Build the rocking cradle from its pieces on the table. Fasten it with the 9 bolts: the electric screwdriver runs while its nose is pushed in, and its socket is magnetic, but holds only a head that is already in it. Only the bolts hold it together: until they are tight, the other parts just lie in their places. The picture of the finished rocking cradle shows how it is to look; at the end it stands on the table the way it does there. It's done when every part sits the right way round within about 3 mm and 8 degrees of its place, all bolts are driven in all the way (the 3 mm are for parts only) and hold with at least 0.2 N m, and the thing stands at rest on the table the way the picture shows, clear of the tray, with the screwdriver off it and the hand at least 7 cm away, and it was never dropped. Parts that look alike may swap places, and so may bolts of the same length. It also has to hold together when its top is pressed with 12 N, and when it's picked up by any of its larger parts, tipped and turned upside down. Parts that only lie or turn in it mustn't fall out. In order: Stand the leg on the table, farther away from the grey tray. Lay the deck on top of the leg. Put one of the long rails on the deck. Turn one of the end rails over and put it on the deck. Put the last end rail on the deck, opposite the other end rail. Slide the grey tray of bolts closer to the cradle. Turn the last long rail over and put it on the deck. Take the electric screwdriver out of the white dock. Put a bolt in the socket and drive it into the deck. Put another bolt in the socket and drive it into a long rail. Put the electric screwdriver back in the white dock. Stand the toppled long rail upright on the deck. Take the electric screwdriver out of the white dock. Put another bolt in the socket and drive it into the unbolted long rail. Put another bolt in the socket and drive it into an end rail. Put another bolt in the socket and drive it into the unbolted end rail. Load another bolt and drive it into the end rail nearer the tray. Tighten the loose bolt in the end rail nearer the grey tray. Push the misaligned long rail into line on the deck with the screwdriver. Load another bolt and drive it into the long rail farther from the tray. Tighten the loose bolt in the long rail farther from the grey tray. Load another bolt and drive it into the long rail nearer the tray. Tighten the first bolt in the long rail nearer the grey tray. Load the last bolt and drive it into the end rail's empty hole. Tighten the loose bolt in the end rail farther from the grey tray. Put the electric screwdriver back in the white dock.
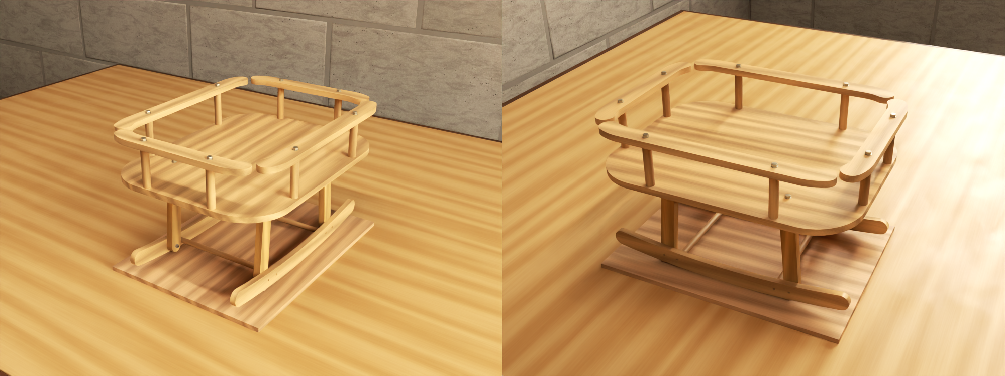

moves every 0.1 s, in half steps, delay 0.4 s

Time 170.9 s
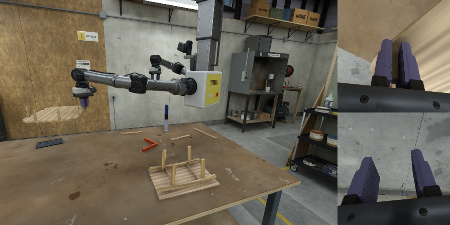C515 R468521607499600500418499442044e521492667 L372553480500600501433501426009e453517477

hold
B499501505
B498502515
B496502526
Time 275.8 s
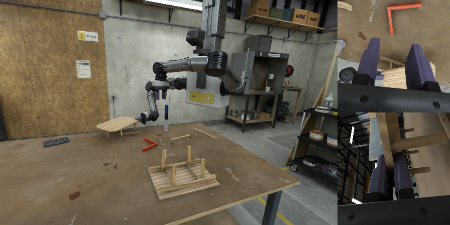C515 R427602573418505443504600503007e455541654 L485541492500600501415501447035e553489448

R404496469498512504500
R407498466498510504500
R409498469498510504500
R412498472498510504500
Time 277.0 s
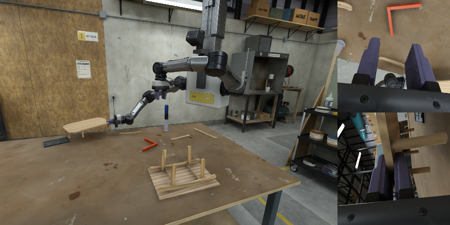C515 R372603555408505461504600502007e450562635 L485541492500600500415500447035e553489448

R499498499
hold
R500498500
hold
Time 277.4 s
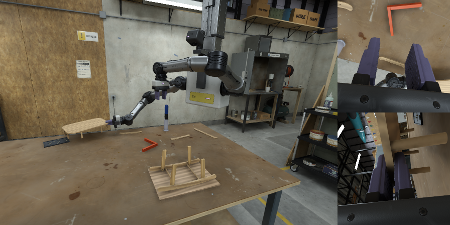C515 R372604555408505462504600502007e450563634 L485541492500600501415501447035e553489448

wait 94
R500500500
R500510497500500503500
R502518496
R502522493499500501500
R502520493
R502518496
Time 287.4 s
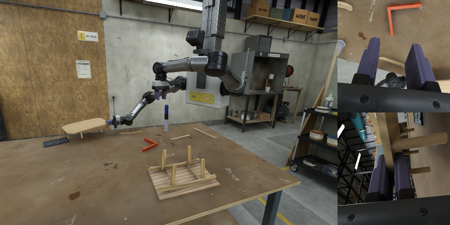C515 R372604555408505462504600502007e450563634 L485541492500600501415501447035e553489448

R500514497500500503500
R499512499
R500510500500500500500
R500506500
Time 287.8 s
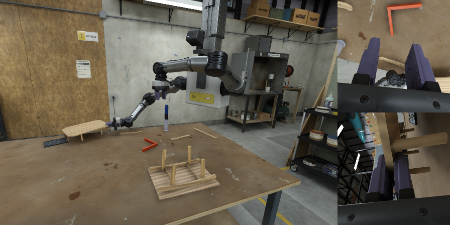C515 R372609554408505462505600502007e451566632 L485541492500600501415501447035e553489448

R503504500
R504504502
R508502503
R513502505
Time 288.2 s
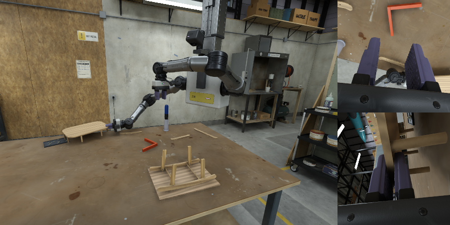C515 R372611553408504462504600502007e451568631 L485541492500600501415501447035e553489448

R515502505501498499500
R517502506
R518500508
R525500510500496497500
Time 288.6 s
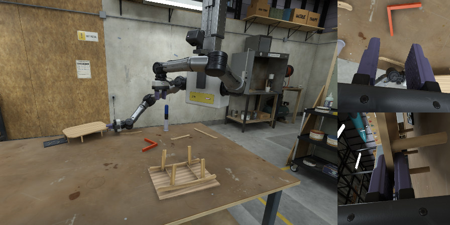C515 R373612553407504462503600502007e452569631 L485541492500600501415501447035e553489448

R533502513501496499500
R538504517501496499500
R537502520
R537502520501498499500
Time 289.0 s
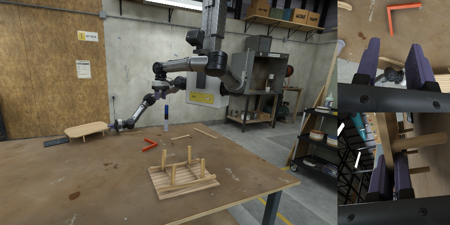C515 R376612554408504461503600502007e452568633 L484541492500600501415500447035e553489448

R539504519501498499500
R540502517501496499500
R542500516
R542502516501496499500
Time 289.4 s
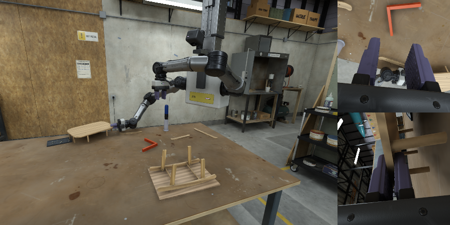C515 R381611557409504458504600502007e453565638 L484541492500600501415500447035e553489448

R542502519501494499500
R542504519
R540504517501494499500e498474515
R540504517
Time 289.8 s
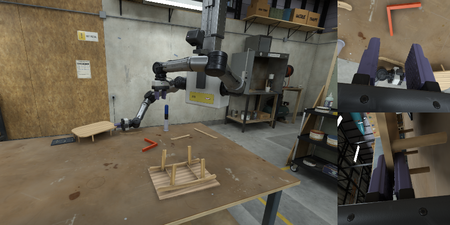C515 R387612559410504456503600502007e454562641 L484541492500600501415500447035e553489448

R539504516500494497500
R540504517500494497500
R540504517501494499500
R542504516501494499500
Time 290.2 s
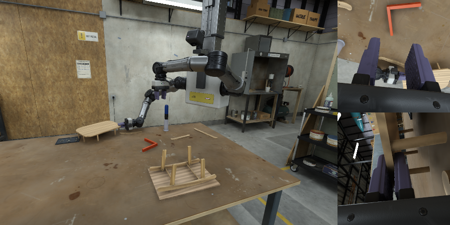C515 R395612563411504454503600503007e454559645 L484541492500600501415500447035e553489448

R543504515500492497500
R542504513500492497500
R542504513501492499500
R543502515
